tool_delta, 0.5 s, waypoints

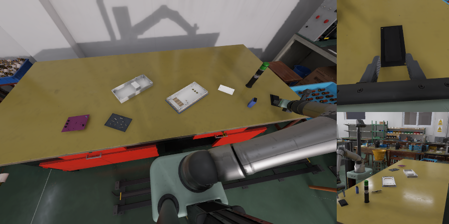R 765 605 476, 29 67 68, 92 0 -39, 48. Base. Camera 644, 0 83 55, 100 0 0

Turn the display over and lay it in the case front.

R501500530
